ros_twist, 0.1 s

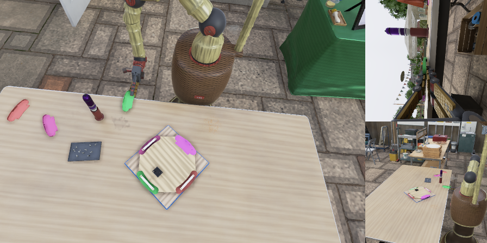R 223 -403 7, 100 -1 0, 0 -8 -100, 1. Base. Camera 854 -136 959, -45 4 -89, -7 99 8

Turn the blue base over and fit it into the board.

twist: {linear: {x: -0.006, y: -0.006, z: 0.057}, angular: {x: -0.37, y: -0.01, z: -0.01}}
gripper: {position: 0.000}
cmd_vel: {linear: {x: 0.000, y: 0.000}, angular: {z: 0.00}}
